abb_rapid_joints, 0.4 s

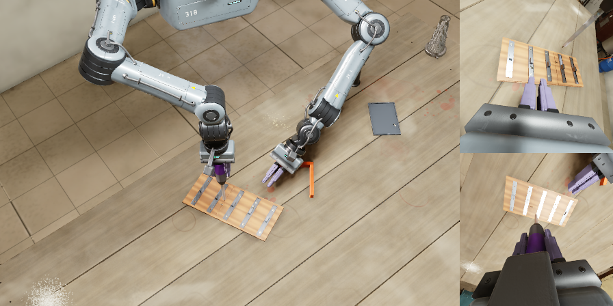R joints 104 21 -123 99 -61 9 5, 482 -117 242, 0 0 -100, 32 95 0, 34. L joints 47 40 -93 90 -13 0 -111, 463 36 76, 27 -73 -62, -80 -53 28, 10. Torso joints 672. Base. Camera 1356 -250 1563, -57 11 -81, 28 96 -7
T_ROB_R: MoveAbsJ [104.2,20.8,-122.8,98.6,-60.8,9.3,5.0], vmax, fine, tool0;
T_ROB_R: g_MoveTo 33.7;
T_ROB_L: MoveAbsJ [47.2,40.5,-92.6,90.4,-13.3,-0.1,-110.6], vmax, fine, tool0;
T_ROB_L: g_MoveTo 10.4;
Set_torso [672.1];
Set_base [0.0,0.0,0.0];

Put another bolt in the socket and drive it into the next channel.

T_ROB_R: MoveAbsJ [99.0,24.2,-116.5,106.1,-65.5,2.2,52.4], vmax, fine, tool0;
T_ROB_R: g_MoveTo 0.0;
T_ROB_L: MoveAbsJ [47.0,52.1,-89.6,97.7,-23.4,-2.4,-92.3], vmax, fine, tool0;
Set_torso [669.4];
Set_base [0.1,0.0,0.0];
